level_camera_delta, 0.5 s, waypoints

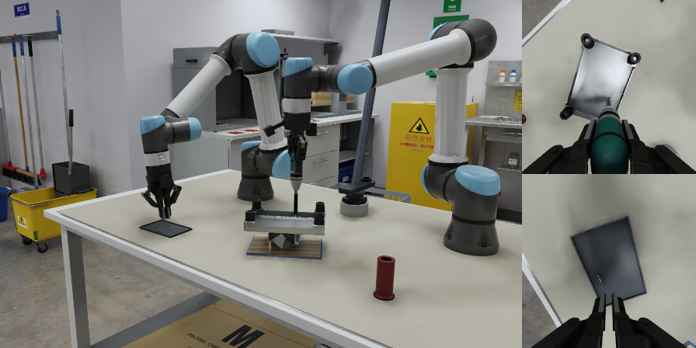R -302 432 1394, 11 99 -5, 82 -6 56, 8. L 103 261 1303, 0 100 1, -19 -1 98, 35. Camera 503, 0 22 98, 100 0 0

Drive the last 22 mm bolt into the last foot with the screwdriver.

R490532497504462513501 L500499500500500500490
